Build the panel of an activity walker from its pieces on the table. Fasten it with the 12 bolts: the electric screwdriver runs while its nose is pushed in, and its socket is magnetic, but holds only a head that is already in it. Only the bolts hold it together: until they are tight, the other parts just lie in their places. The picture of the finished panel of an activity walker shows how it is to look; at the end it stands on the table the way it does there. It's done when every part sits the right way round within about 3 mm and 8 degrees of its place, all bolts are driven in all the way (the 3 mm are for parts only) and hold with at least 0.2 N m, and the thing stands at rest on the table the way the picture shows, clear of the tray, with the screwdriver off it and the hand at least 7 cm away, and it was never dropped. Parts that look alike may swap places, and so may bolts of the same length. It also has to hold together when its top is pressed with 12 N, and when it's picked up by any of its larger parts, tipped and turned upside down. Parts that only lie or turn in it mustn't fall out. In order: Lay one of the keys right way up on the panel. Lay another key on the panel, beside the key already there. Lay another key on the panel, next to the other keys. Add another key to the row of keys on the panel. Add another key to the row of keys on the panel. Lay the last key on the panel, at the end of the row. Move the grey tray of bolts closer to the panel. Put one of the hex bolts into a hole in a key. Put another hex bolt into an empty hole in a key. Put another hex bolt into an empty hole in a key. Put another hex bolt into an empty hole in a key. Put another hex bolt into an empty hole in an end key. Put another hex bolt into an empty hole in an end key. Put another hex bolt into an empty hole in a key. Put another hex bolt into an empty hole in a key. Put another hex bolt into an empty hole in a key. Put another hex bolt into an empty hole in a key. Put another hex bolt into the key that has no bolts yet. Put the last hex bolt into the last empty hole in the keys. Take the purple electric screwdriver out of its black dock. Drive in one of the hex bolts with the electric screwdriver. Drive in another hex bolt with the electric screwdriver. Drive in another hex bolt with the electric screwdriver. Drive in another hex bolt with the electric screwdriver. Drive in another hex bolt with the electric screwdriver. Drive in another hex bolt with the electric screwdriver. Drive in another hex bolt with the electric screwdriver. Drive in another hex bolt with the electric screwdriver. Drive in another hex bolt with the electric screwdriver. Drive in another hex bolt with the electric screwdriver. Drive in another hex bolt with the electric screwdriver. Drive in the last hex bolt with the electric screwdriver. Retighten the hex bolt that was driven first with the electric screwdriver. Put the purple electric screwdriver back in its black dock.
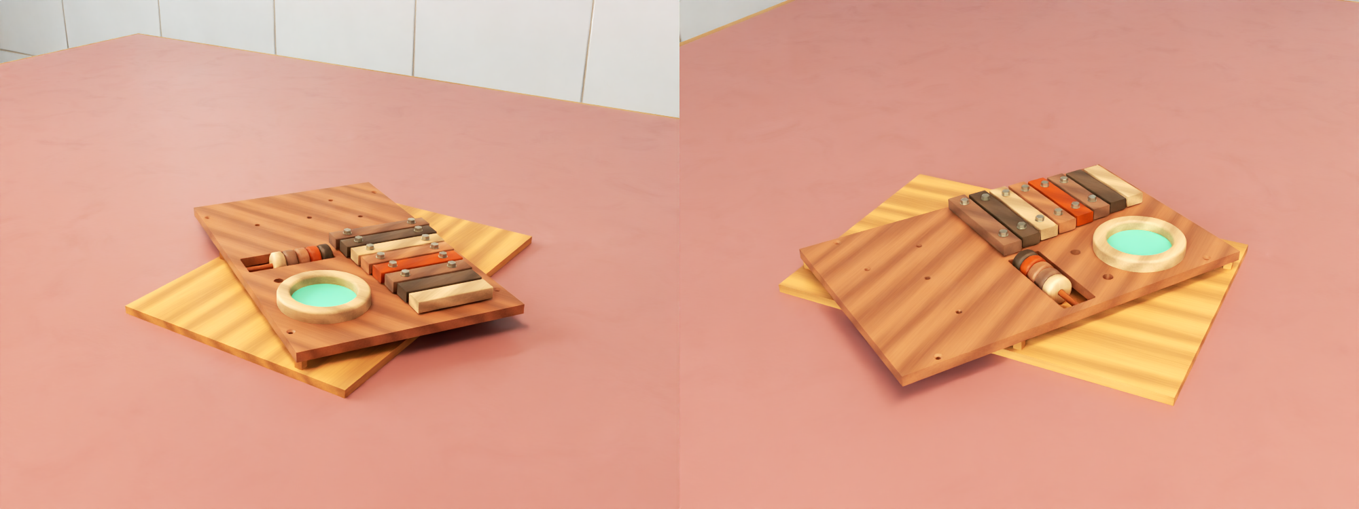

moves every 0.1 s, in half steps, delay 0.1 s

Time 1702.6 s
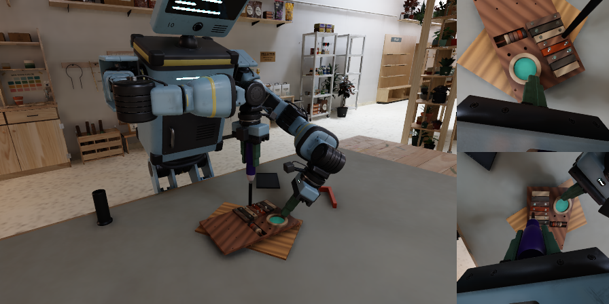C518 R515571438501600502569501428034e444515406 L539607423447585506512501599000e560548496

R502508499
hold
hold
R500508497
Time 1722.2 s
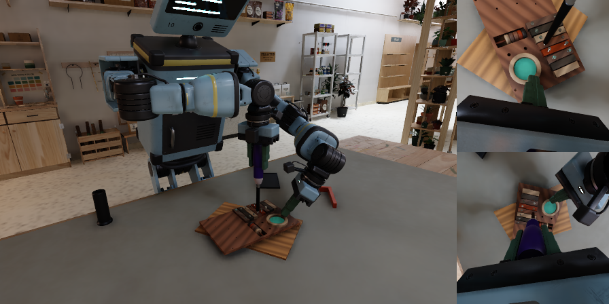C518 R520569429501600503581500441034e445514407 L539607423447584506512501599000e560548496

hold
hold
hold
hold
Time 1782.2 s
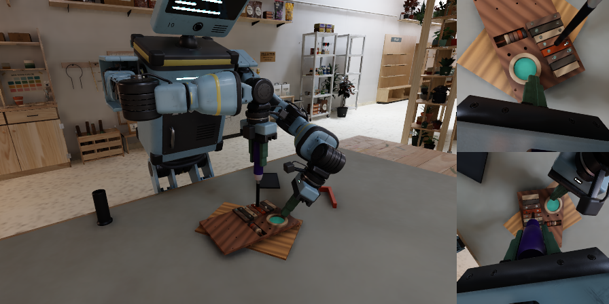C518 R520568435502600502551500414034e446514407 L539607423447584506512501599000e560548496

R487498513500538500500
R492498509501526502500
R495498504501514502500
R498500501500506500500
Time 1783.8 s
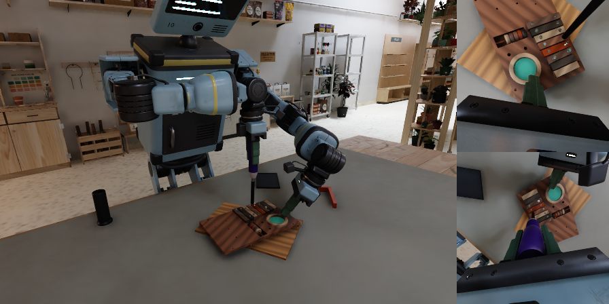C518 R517568437502600501527500404034e445514407 L539607423447584506512501599000e560548496

hold
hold
hold
hold
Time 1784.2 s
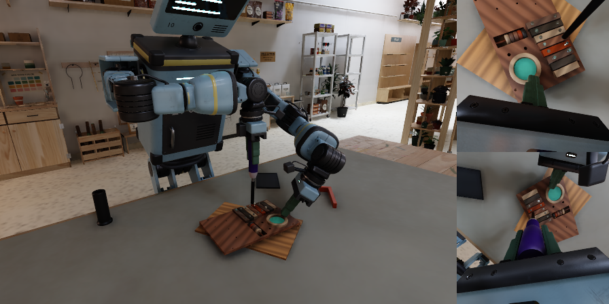C518 R517568437502600501527500404034e445514407 L539607423447584506512501599000e560548496

hold
hold
hold
hold
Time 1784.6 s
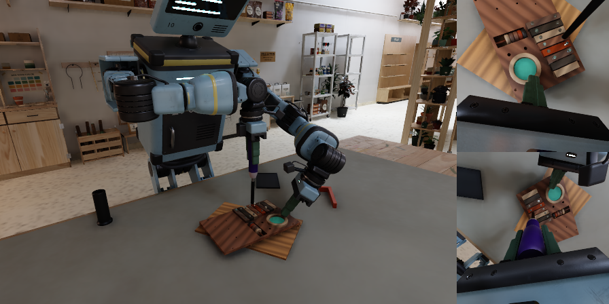C518 R517568437502600501527500404034e445514407 L539607423447584506512501599000e560548496

hold
hold
hold
hold
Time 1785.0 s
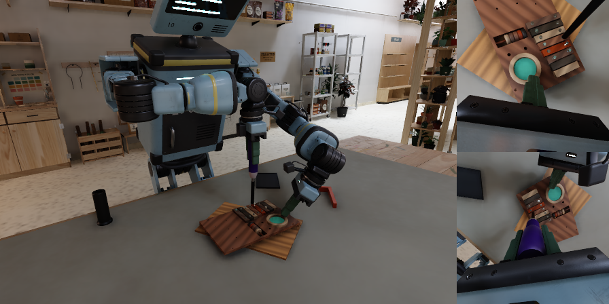C518 R517568437502600501527500404034e445514407 L539607423447584506512501599000e560548496

hold
hold
hold
hold
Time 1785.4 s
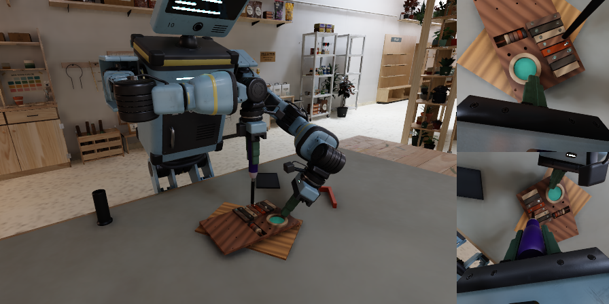C518 R517568437502600501527500404034e445514407 L539607423447584506512501599000e560548496

hold
hold
hold
hold
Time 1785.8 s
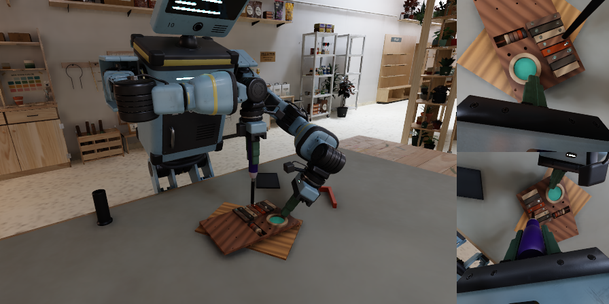C518 R517568437502600501527500404034e445514407 L539607423447584506512501599000e560548496

hold
hold
hold
hold
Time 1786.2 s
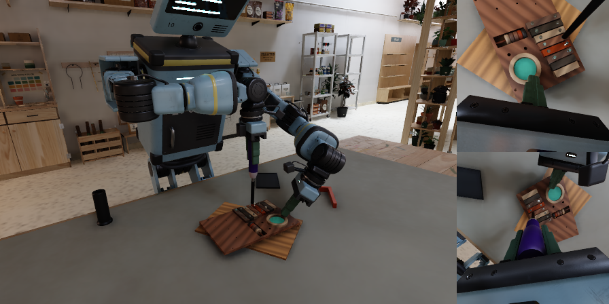C518 R517568437502600501527500404034e445514407 L539607423447584506512501599000e560548496

hold
hold
hold
hold
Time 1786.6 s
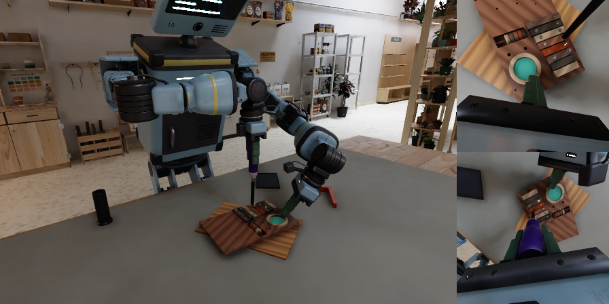C518 R517568437502600501527500404034e445514407 L539607423447584506512501599000e560548496

hold
hold
hold
hold
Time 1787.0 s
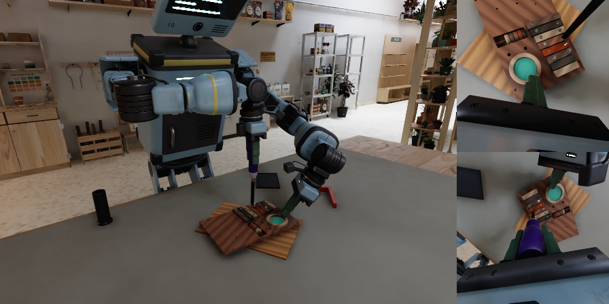C518 R517568437502600501527500404034e445514407 L539607423447584506512501599000e560548496

hold
hold
hold
hold
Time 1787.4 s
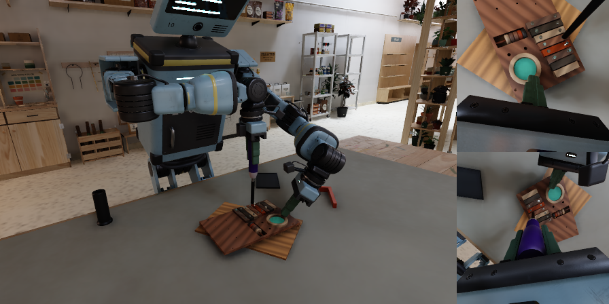C518 R517568437502600501527500404034e445514407 L539607423447584506512501599000e560548496

hold
hold
hold
hold
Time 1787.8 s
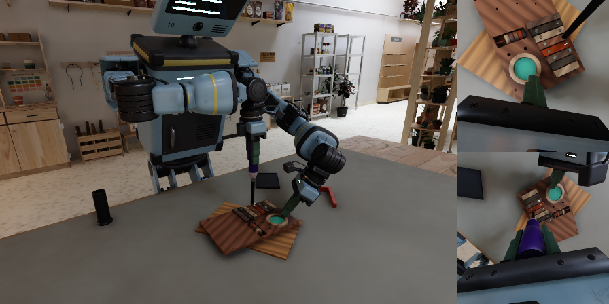C518 R517568437502600501527500404034e445514407 L539607423447584506512501599000e560548496

hold
hold
hold
hold
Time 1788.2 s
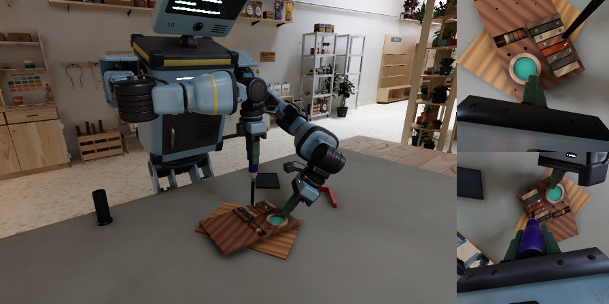C518 R517568437502600501527500404034e445514407 L539607423447584506512501599000e560548496

hold
R504500502
R507500505
R509500508
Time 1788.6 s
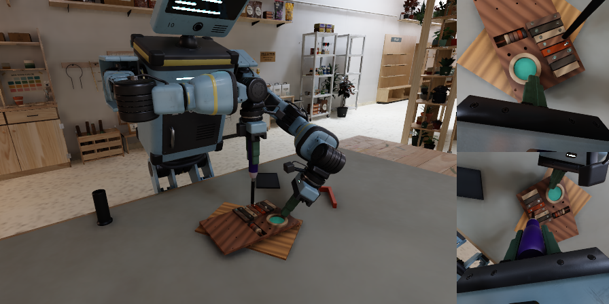C518 R517568438502600501527500404034e445514407 L539607423447584506512501599000e560548496

R510500510
R508502507
R505502503
R503502500
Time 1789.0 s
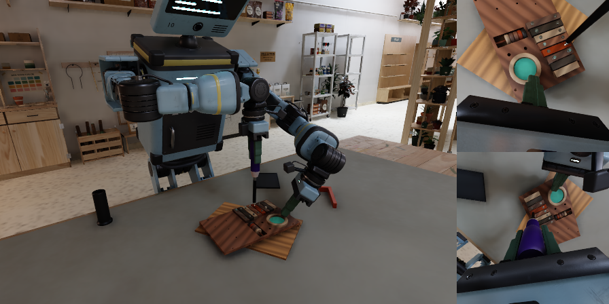C518 R519568440502600501527500404034e447515408 L539607423447584506512501599000e560548496

R502504499
hold
hold
hold
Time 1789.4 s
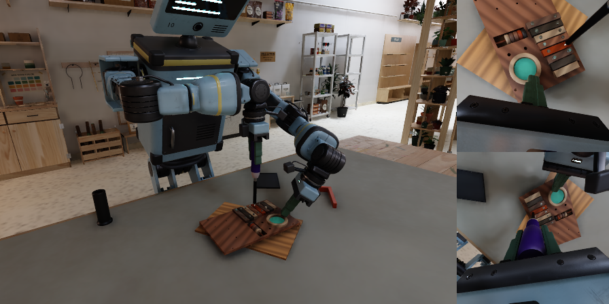C518 R519569440502600501527500404034e447515408 L539607423447584506512501599000e560548496

hold
hold
hold
hold
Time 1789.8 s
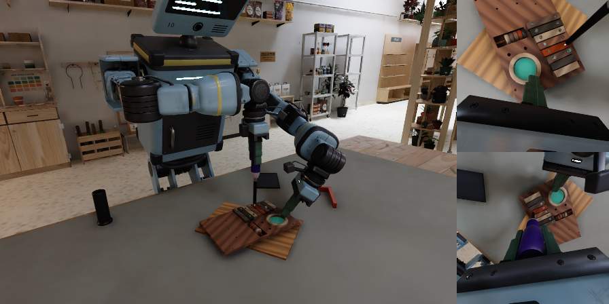C518 R519569440502600501527500404034e447515408 L539607423447584506512501599000e560548496

hold
hold
hold
hold
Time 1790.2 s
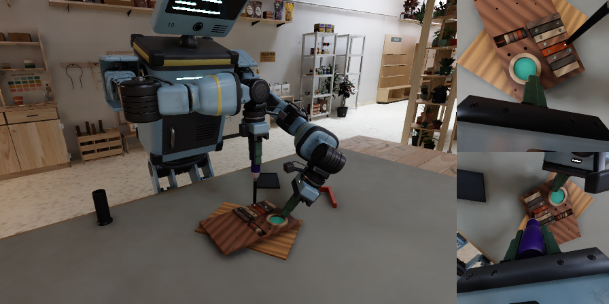C518 R519569440502600501527500404034e447515408 L539607423447584506512501599000e560548496

hold
hold
hold
hold
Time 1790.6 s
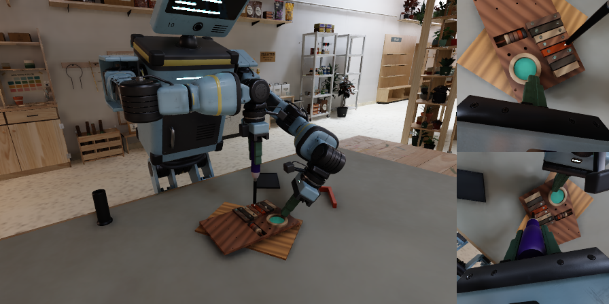C518 R519569440502600501527500404034e447515408 L539607423447584506512501599000e560548496

hold
hold
hold
hold
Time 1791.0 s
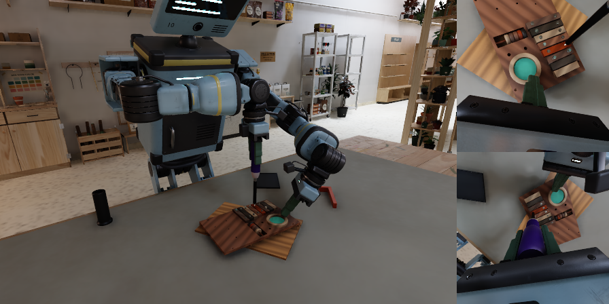C518 R519569440502600501527500404034e447515408 L539607423447584506512501599000e560548496

hold
hold
hold
hold
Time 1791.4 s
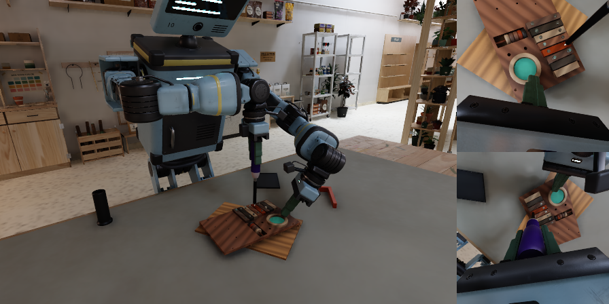C518 R519569440502600501527500404034e447515408 L539607423447584506512501599000e560548496

hold
hold
hold
hold
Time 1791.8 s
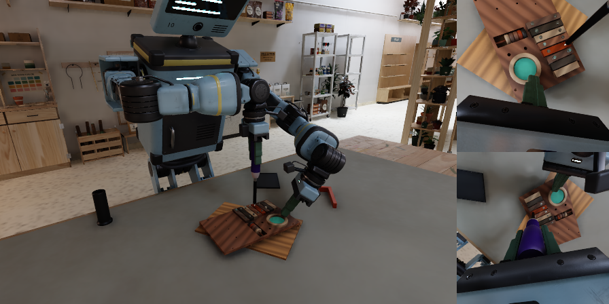C518 R519569440502600501527500404034e447515408 L539607423447584506512501599000e560548496

hold
hold
hold
hold
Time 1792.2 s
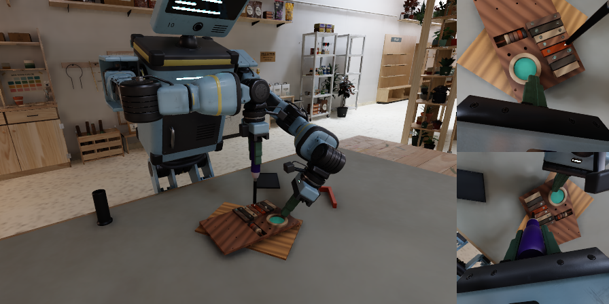C518 R519569440502600501527500404034e447515408 L539607423447584506512501599000e560548496

hold
hold
hold
hold
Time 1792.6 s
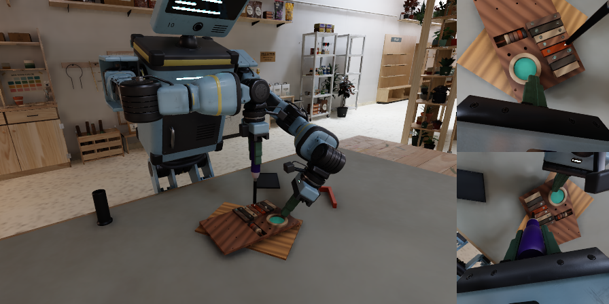C518 R519569440502600501527500404034e447515408 L539607423447584506512501599000e560548496

hold
hold
hold
hold
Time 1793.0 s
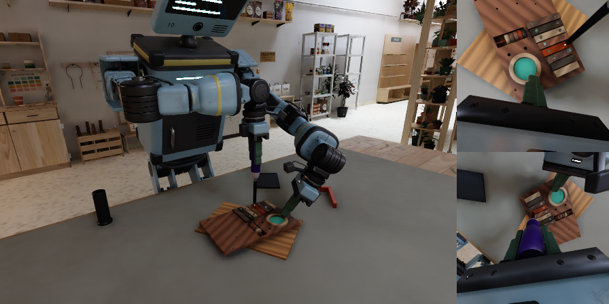C518 R519569440502600501527500404034e447515408 L539607423447584506512501599000e560548496

hold
R502500499
R502502499
hold
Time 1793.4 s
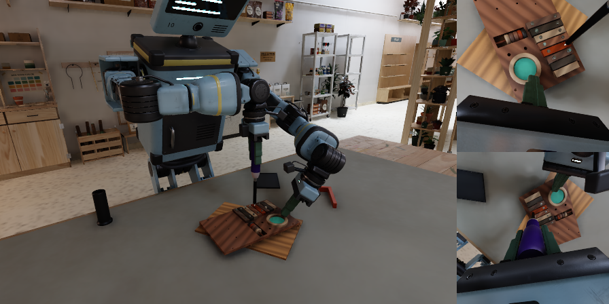C518 R519569440502600501527500404034e447515408 L539607423447584506512501599000e560548496

hold
hold
hold
hold
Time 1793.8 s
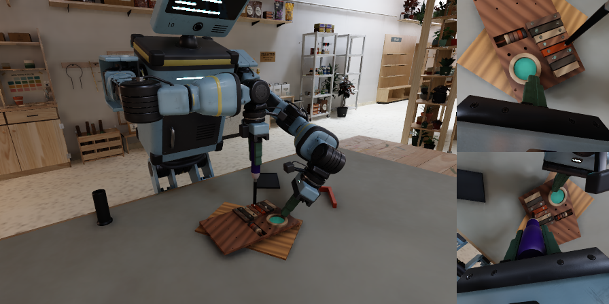C518 R519570440502600501527500404034e447515408 L539607423447584506512501599000e560548496

hold
hold
hold
hold
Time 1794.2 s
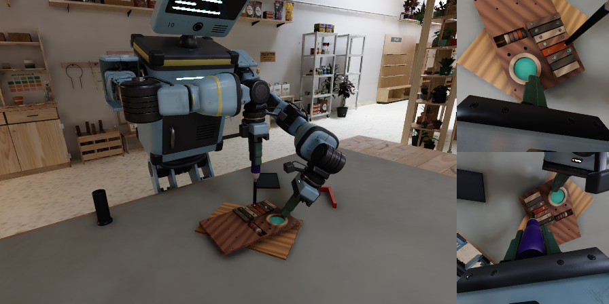C518 R519570440502600501527500404034e447515408 L539607423447584506512501599000e560548496

hold
hold
hold
hold
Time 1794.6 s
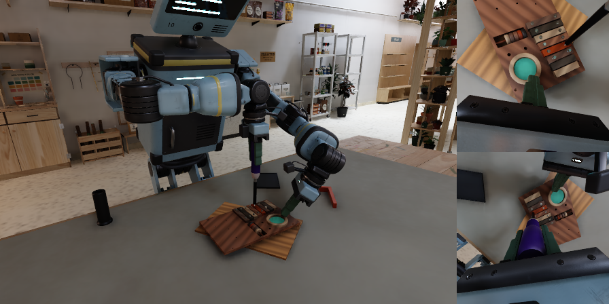C518 R519570440502600501527500404034e447515408 L539607423447584506512501599000e560548496

hold
hold
hold
hold
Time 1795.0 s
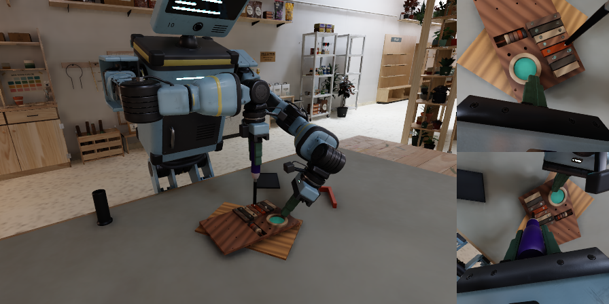C518 R519570440502600501527500404034e447515408 L539607423447584506512501599000e560548496

hold
hold
hold
hold
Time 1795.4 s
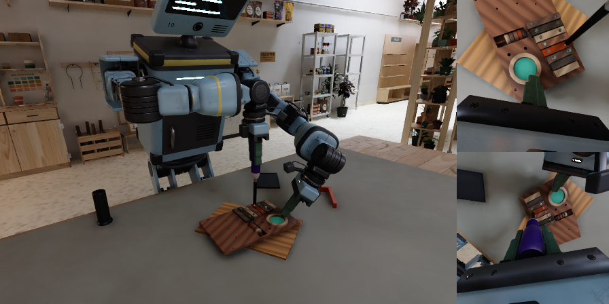C518 R519570440502600501527500404034e447515408 L539607423447584506512501599000e560548496

hold
hold
hold
hold
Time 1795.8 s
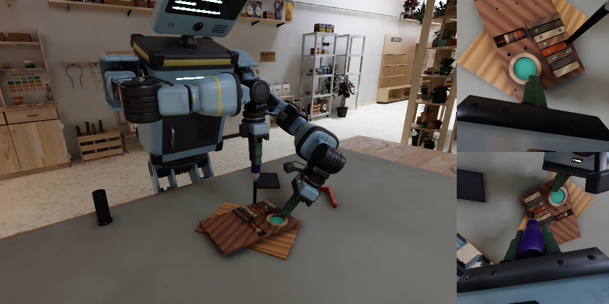C518 R519570440502600501527500404034e447515408 L539607423447584506512501599000e560548496

hold
hold
hold
hold
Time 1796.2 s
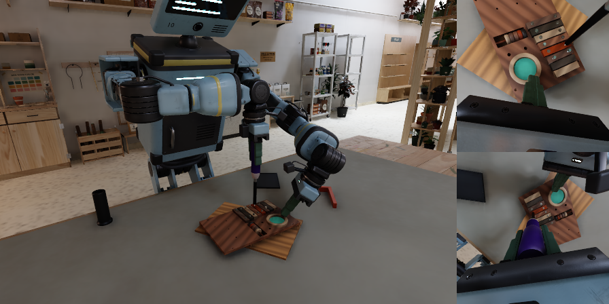C518 R519570440502600501527500404034e447515408 L539607423447584506512501599000e560548496

hold
hold
hold
hold
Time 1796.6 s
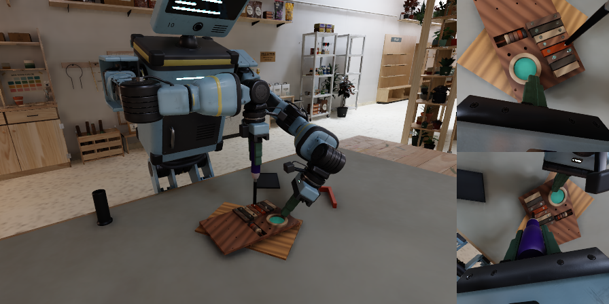C518 R519570440502600501527500404034e447515408 L539607423447584506512501599000e560548496

hold
hold
hold
hold
